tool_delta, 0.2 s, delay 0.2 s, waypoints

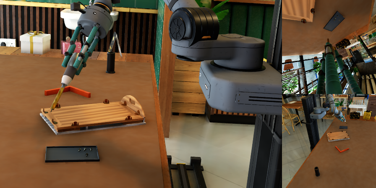R -186 303 1314, -30 71 -63, 95 24 -18, 37. Base. Camera 528, 2 28 96, 100 -6 0

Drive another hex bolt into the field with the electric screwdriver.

R516458475491528500483 B500500500
